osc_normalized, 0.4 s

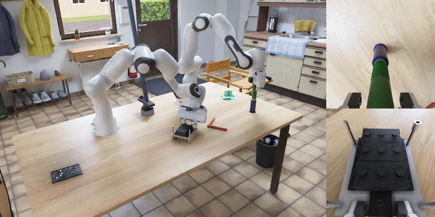R 403 72 57, 38 -68 -62, -87 -49 1, 37. L 453 647 191, 0 0 -100, 87 -50 0, 49. Camera 1548 -870 845, -76 50 -41, 56 83 -3

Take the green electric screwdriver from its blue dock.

[0.000, 0.000, 0.000, 0.000, 0.000, 0.000, 0.06, 0.001, -0.001, -0.023, 0.000, 0.000, 0.000, -0.22]
